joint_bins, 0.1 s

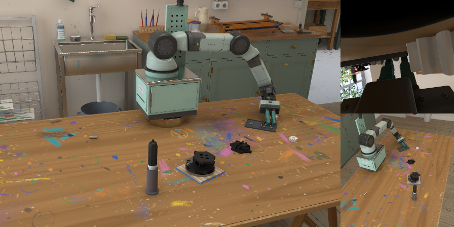R joints -84 85 4 62 -61 79 -31, 214 465 21, 79 -37 -49, 43 90 1, 16. Camera 1626 -619 775, -86 34 -39, 35 94 4

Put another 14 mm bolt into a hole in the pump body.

128 128 128 128 128 128 128 0
